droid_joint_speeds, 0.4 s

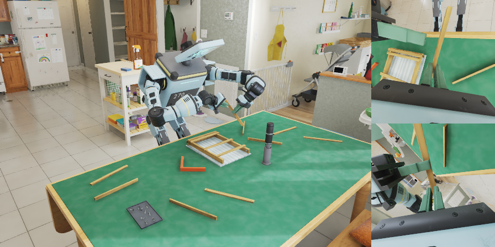R joints 92 30 -61 110 -85 49 -85, 470 57 205, 0 91 -42, -50 -37 -79, 6. L joints 120 24 -89 69 -53 96 -139, 524 84 166, -50 -37 -79, 0 91 -42, 6. Torso joints 356. Base. Camera 1703 -1288 804, -72 59 -37, 63 77 0

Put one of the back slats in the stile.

[0.00, -0.06, -0.03, -0.03, -0.05, -0.02, 0.02, 0.93, 0.00, -0.01, 0.00, -0.01, 0.00, 0.00, -0.01, 1.00, 0.000, 0.000, 0.000, 0.000]
